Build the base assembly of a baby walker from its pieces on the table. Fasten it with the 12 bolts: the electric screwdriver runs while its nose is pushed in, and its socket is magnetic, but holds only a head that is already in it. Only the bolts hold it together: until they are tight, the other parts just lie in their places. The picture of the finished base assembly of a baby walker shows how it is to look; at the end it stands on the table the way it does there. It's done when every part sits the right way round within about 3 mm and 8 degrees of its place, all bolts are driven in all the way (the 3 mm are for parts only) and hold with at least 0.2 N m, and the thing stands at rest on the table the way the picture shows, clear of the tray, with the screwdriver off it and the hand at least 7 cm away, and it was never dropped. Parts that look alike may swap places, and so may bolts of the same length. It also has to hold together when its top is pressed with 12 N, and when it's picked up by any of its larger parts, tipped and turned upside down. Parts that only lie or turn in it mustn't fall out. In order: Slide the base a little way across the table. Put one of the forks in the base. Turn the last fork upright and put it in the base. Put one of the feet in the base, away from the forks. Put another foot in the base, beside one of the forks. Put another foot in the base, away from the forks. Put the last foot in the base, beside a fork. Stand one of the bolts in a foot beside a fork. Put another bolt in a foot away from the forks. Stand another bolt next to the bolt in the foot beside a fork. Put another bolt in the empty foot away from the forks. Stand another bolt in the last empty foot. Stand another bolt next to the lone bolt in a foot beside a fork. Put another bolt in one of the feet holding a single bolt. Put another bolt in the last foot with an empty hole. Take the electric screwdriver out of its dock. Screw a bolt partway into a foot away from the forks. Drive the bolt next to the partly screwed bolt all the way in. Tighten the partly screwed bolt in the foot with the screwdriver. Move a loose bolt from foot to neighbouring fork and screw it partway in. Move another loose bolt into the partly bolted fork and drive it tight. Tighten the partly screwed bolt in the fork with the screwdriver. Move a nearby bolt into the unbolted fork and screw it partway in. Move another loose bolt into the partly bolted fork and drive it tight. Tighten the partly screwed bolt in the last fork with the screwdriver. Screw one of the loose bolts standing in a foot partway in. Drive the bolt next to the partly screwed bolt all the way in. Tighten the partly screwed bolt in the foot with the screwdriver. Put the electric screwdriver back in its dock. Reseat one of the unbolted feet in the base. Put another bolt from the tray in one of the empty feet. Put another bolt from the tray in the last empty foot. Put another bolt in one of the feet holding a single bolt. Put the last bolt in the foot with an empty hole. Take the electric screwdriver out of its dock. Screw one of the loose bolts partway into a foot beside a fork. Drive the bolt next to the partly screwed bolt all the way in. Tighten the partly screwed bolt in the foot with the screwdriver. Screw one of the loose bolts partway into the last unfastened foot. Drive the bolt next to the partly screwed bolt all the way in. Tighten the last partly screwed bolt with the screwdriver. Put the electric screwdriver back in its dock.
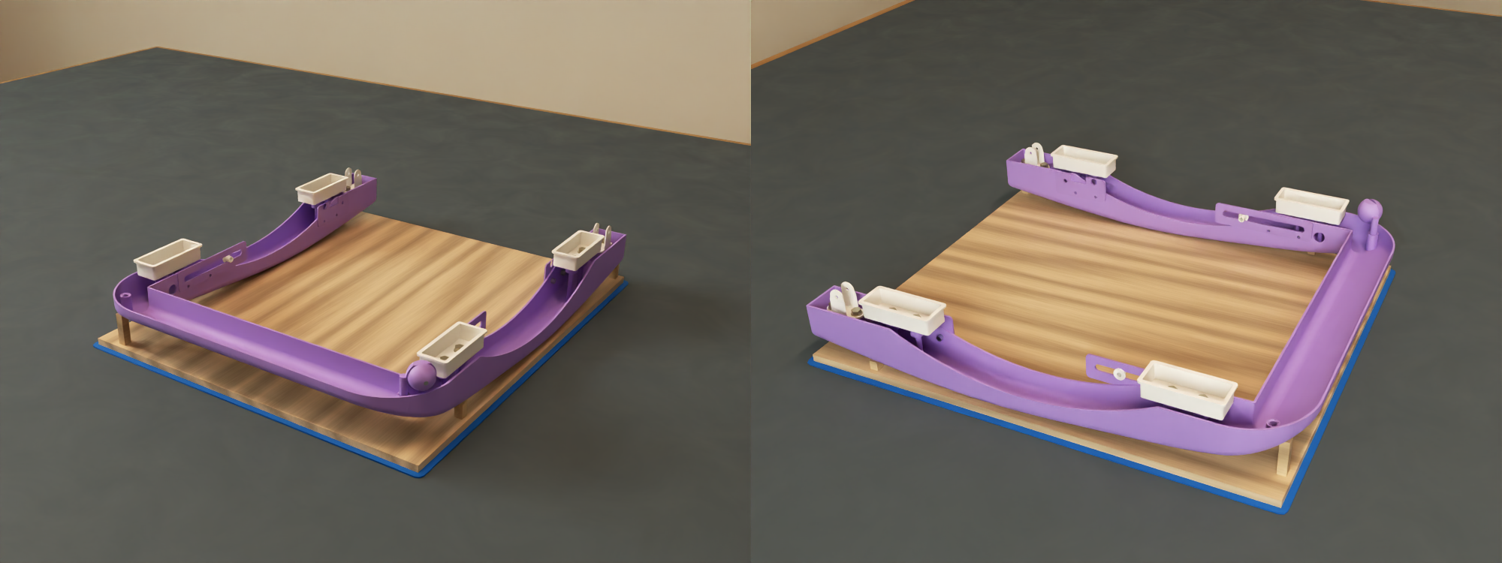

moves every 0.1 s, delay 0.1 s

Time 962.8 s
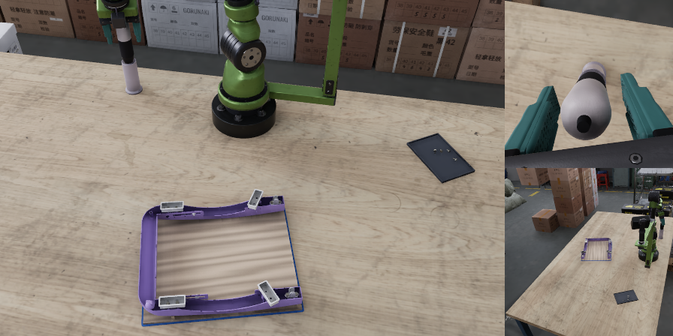C546 R416701563495596528599501515062e487610535

R503504480
R503502485
R502501491
hold
hold
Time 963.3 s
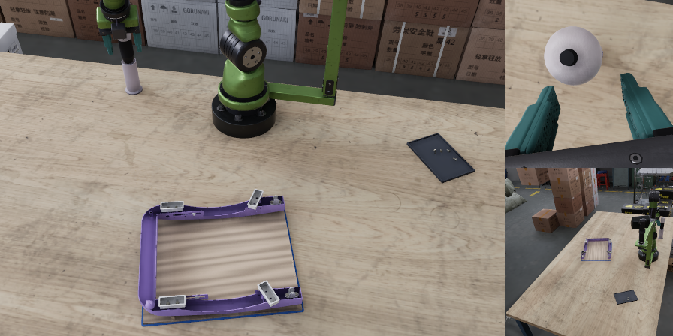C546 R418702554495596528599501515062e489610535

hold
R500500500
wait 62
R500499500
R500496500500500500496
R499490497
R498482493500498500500
R496479484499496500500
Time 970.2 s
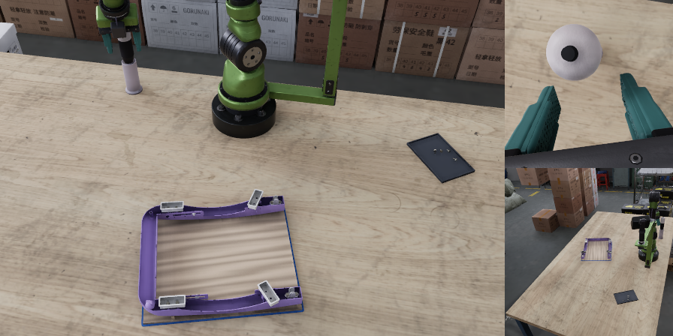C546 R418700554495596528599501515058e490610535

R494480474499495499500
R494485466499494499500
R495493459498492499500
R497498455497491499500
R499500454497491499500
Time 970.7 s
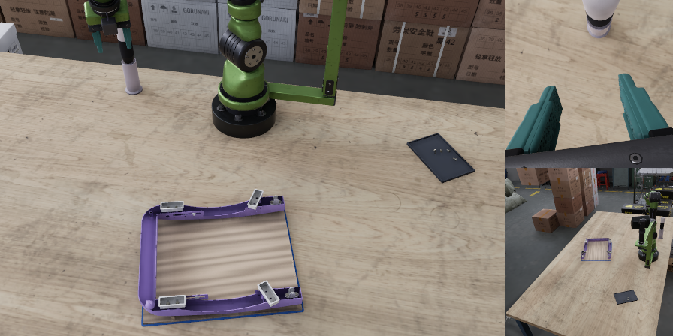C546 R415691539493596525597500526058e491610535

R502500453497491499500
R505500453497491499500
R508500454497491499500
R510500455497491499500
R513500455498491499500
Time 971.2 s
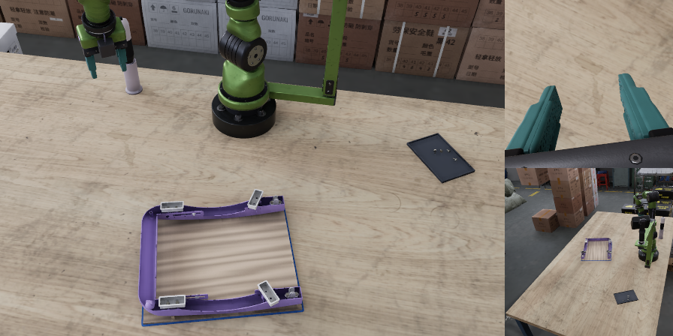C546 R416691513491598519591500542058e489610532

R516500456498491499500
R519500458497491499500
R522500459497491498500
R524500460498491498500
R526500462498490499500
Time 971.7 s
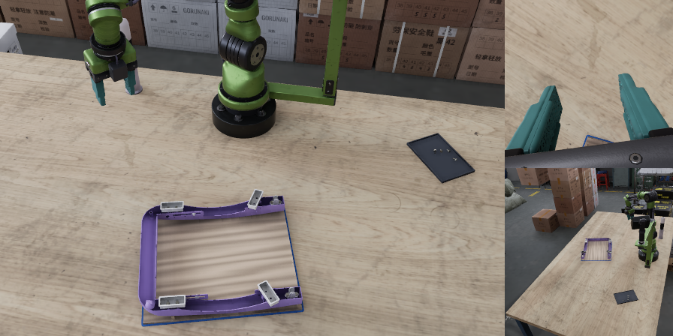C546 R426691490490599514582500557058e488610529

R529500464497491498500
R531500465497491498500
R533501467498491498500
R535501469498491498500
R538502472498491498500
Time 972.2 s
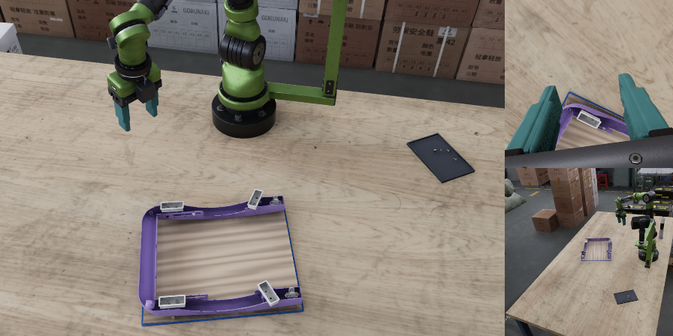C546 R442691470491599508571500570058e489610526

R539503475498491498500
R540508478498491498500
R542515479498491497500
R543521482499491497500
R543526485499491498500
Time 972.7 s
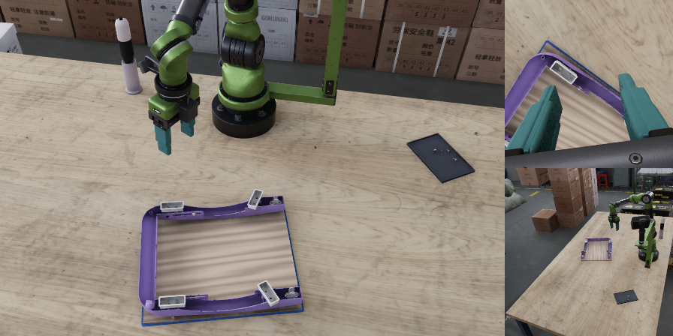C546 R463695457494600504558500581058e490610523

R545529488498491498500
R546530490498491497500
R546531493499491497500
R544531496499491497500
R537529498499493498500
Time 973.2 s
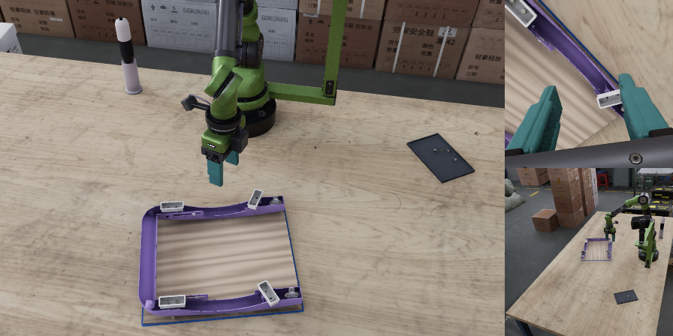C546 R488711450498600502544500590058e491612515

R528527500499495498500
R519523501499496499500
R509517500
R504510500
R501505500
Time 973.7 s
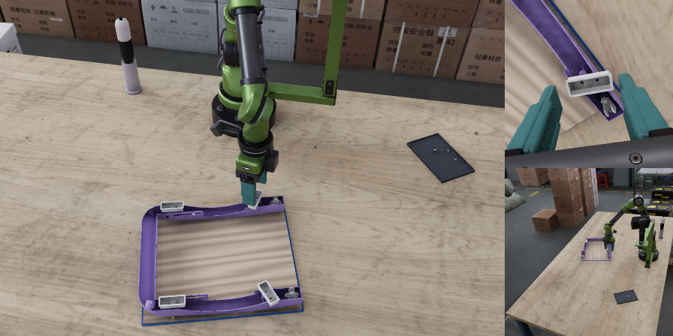C546 R501724450500600500535500594058e493614507

R500502500
hold
R499500500
hold
hold
hold
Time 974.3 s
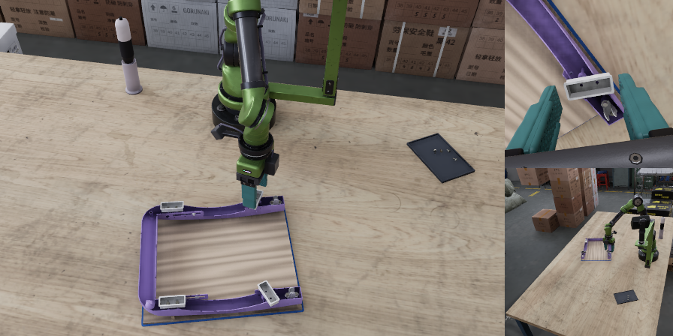C546 R501726450500600500535500594058e493615506

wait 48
R500504500500499500500
R500507500
R500509500
R500508500
R500505500
R500501500500500500460
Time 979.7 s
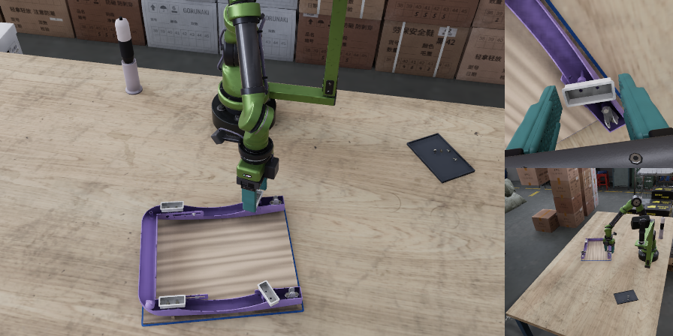C546 R501729450500600500534500594058e492616503

R500500500500500500460
R500500500500500500460
hold
R500500500500500500460
R500500500500500500490
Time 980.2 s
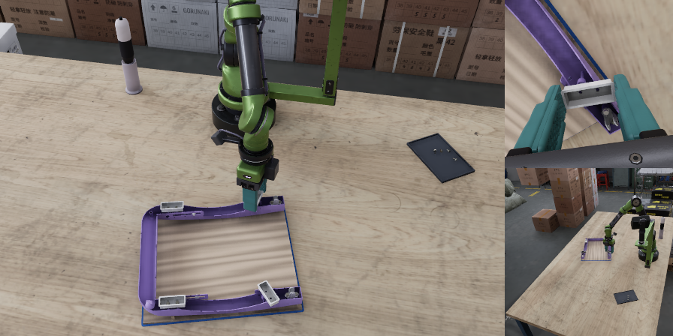C546 R501729450500600500534500594049e492616503

R500499500500500500490
R500499500500500500490
R500500499
hold
R500500500
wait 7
R500499500
R500496500
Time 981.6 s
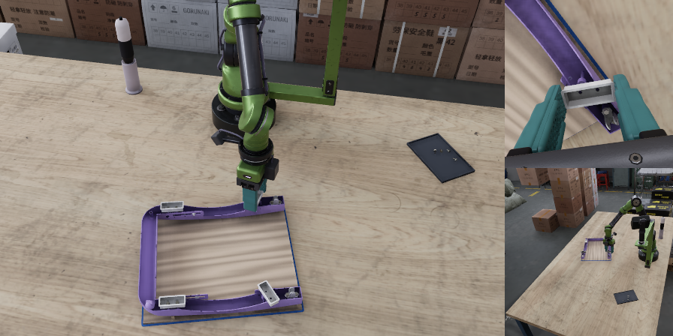C546 R501729450500600500534500594048e492616503

R500494500500501500500
R500494498500503500500
R500496498500505500500
R500499498500505500500
R500501499500503500500
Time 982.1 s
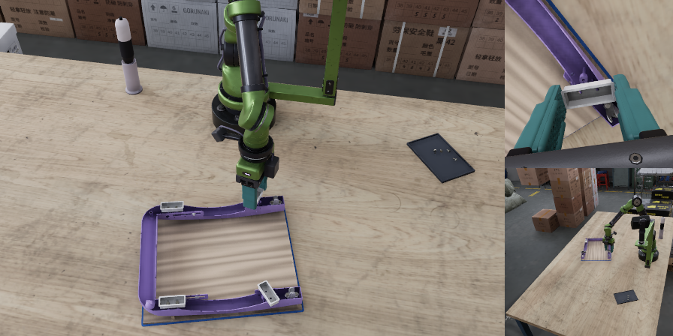C546 R501727449500600500538500592048e493615504

hold
R500501500
hold
hold
hold
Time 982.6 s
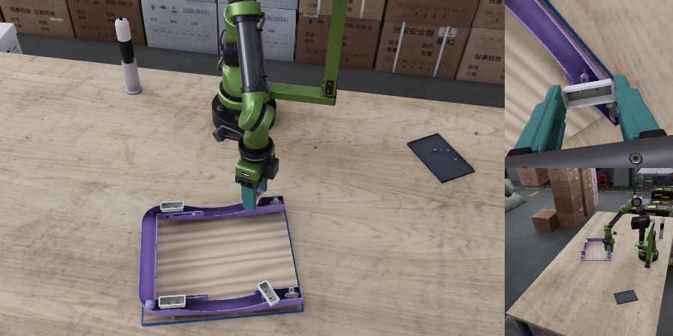C546 R501727449500600500541500591048e493615504

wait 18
R500502501
R500503501
R500504501501500499500
R500504500
R500503500
hold
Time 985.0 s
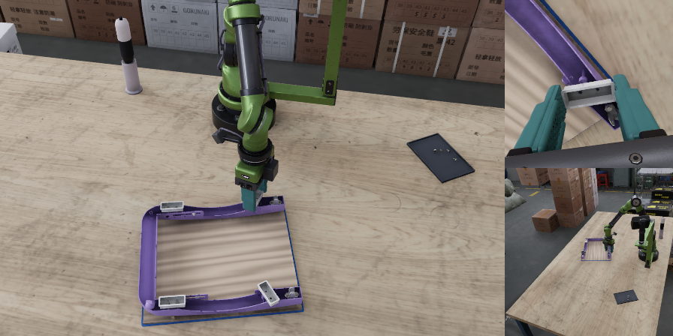C546 R501729449501600501540499591048e492616503

hold
hold
Re496500500
R500500500500500500514
R500500500500500500506
hold
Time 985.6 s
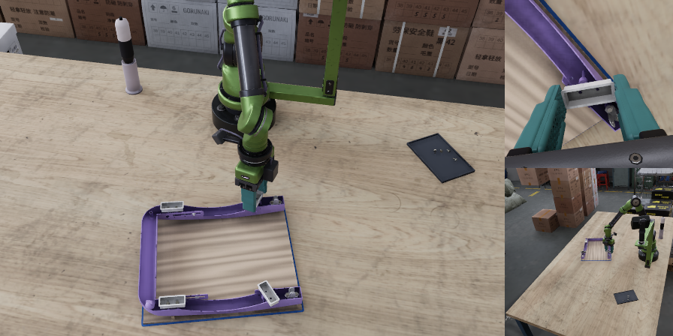C546 R501729449501600501541499591048e491616502

hold
hold
hold
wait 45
R500499500
R500496500
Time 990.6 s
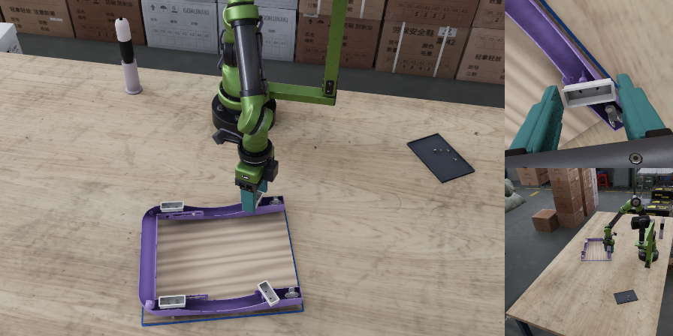C546 R501729449501600501541499591054e491616502

R504489500500501500497
R510480501
R520477504500502499500
R531481507500503498497
R540488509500505497500
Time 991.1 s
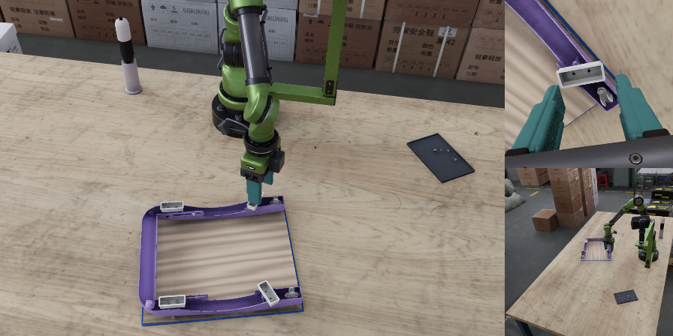C546 R506722450501600501542499591051e493614508

R547495510500506496497
R550499510500506496500
R550500511500505497497
R549500512500505497500
R550500512500506496497
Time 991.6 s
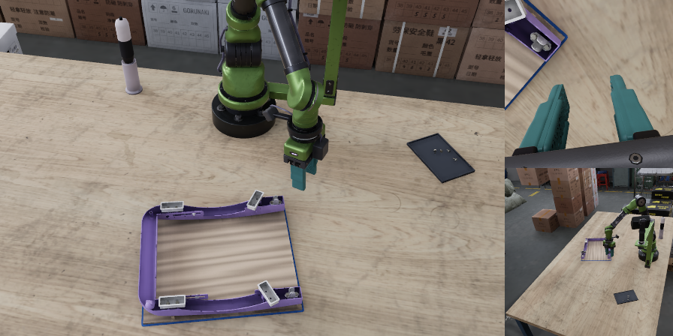C546 R531719455507600500551497586042e498613510

R550500513500506496500
R549500514499505496497
R549500515499505496500
R549500515500506496497
R549500516500506497500
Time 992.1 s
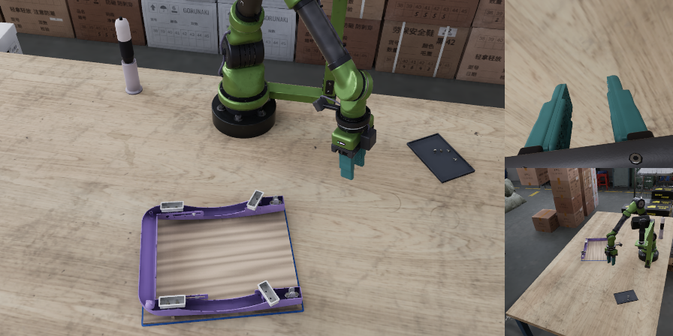C546 R558719462513599498559494580036e505615507

R548500516499505497497
R548500516499505496500
R548500517499506496497
R548500518499506496500
R548500518499505496497
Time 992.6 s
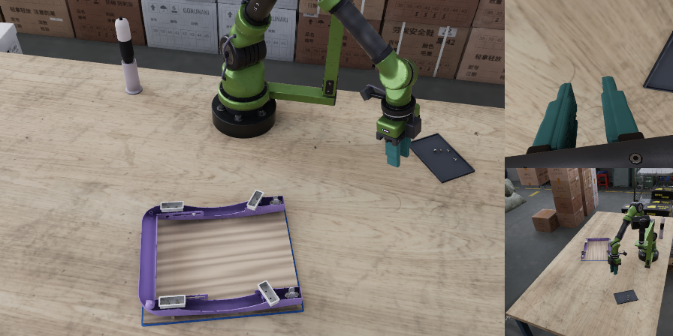C546 R584719471518598495567491573027e517619505

R547502518499505497500
R547505519499505497497e525515494
R546510520498505496500e525520488
R546517520498506496497e528524488
R542523519499505497500e530528489
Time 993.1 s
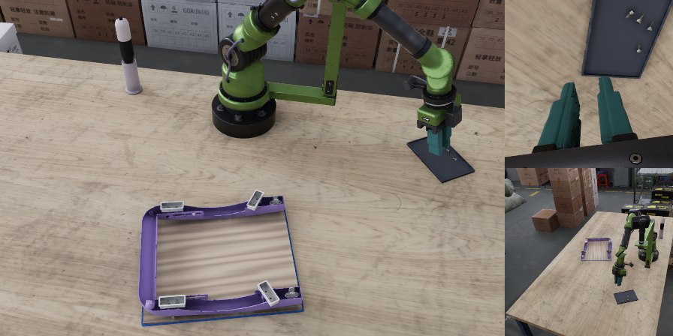C546 R610721481523597491574489567021e531626502

R535527516499504497497e527529489
R525526511e520525490
R514522507500501498497e513519491
R506515503500501499500e506512492
R501508501
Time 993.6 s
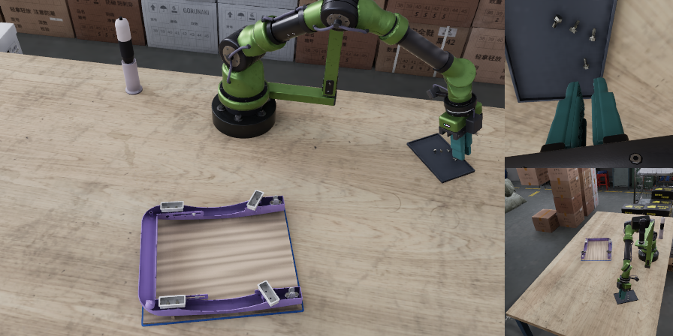C546 R626734489526596488577487562012e544640497

R500503500
Re499502497
hold
R499500500500500500503
hold
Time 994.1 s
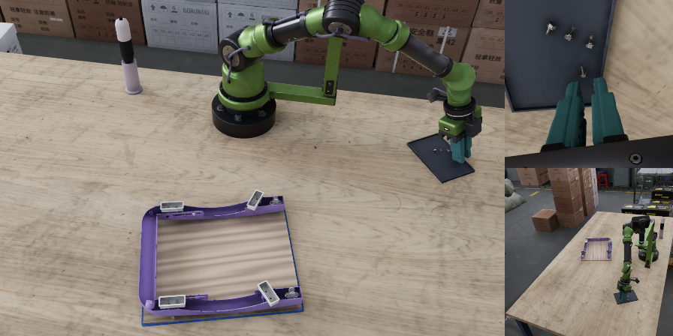C546 R627736489526596488578487562012e545642495

R500500500
R500500500500500500497
hold
hold
hold
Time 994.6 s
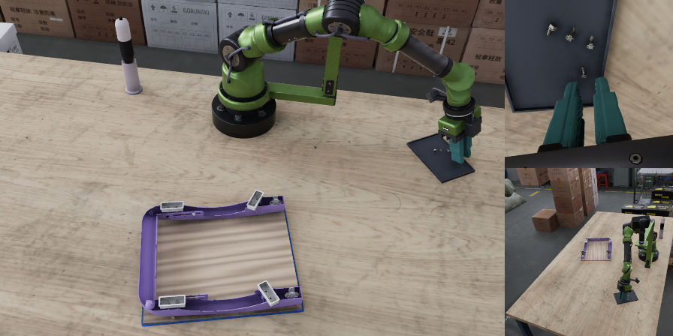C546 R627736489526596488578487562013e544642495

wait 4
R500500500500500500503
hold
hold
R500500500500500500497
hold
hold
hold
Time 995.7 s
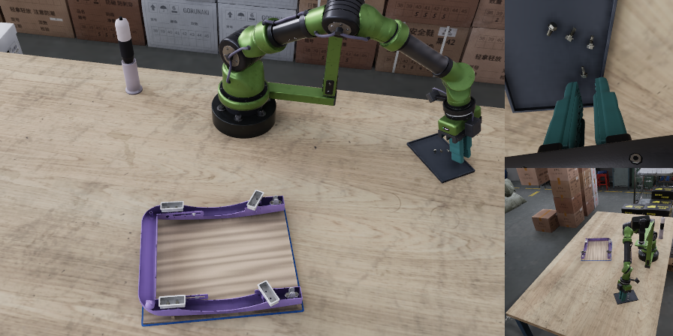C546 R627736489526596488578487562015e544642495

R500502499500501500500
R500505499500502499500
R500507499501502499500
R500507499
hold
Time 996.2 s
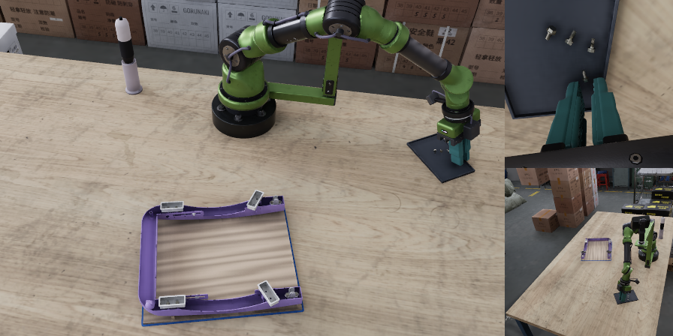C546 R627738489527596488579486560012e545643495

R500502500500500500497
hold
hold
hold
R500500500500500500497
